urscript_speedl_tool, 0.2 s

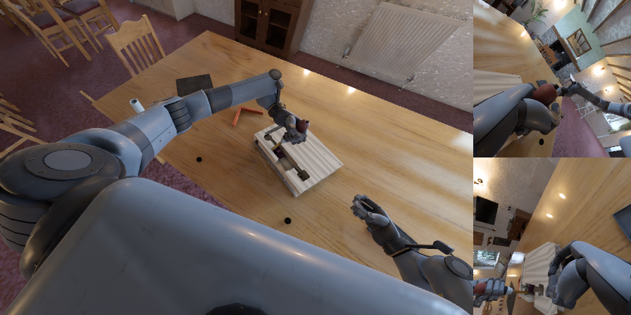R 378 527 123, -75 -1 66, 54 56 62, 0, tips 18 39 107, 24 50 109, 6 43 72, -13 41 64. L 191 438 279, -13 3 -99, -95 -28 11, 0, tips 38 -59 105, 24 -37 70, 6 -36 69, -13 -33 63. Base. Head 21 62. Camera 647, 0 88 47, 100 0 0

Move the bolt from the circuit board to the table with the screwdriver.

speedl(in_tool([0.000, 0.000, 0.000, 0.00, 0.00, 0.00]), a=5) # right
rq_move(255) # right
set_thumb([0.000, 0.000, 0.000]) # right
set_index([0.000, 0.000, 0.000]) # right
set_middle([0.000, 0.000, 0.000]) # right
set_ring([0.000, 0.000, 0.000]) # right
speedl(in_tool([0.000, 0.000, 0.000, 0.00, 0.00, 0.00]), a=5) # left
rq_move(255) # left
set_thumb([0.000, 0.000, 0.000]) # left
set_index([0.000, 0.000, 0.005]) # left
set_middle([0.000, 0.000, 0.000]) # left
set_ring([0.000, 0.000, 0.000]) # left
set_base([0.000, 0.000, 0.00])
set_head([0.00, 0.00])
